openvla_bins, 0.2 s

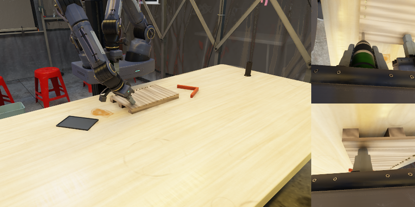R -112 -8 1113, 44 55 71, -71 -27 65, 0. L -209 -153 1176, 0 92 40, 64 31 -70, 38. Base. Camera 477, 0 -92 -40

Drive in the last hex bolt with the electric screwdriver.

128 128 128 128 128 128 0 127 121 124 128 128 128 64 128 128 128
